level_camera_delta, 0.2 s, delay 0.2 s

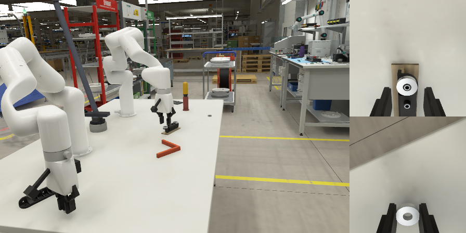R -342 461 723, 0 100 0, -82 0 57, 26. L -68 428 1451, 0 100 0, -84 0 55, 38. Camera 507, -1 27 96, 100 4 0

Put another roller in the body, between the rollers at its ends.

R521450555504500498489 L539464543500500500506
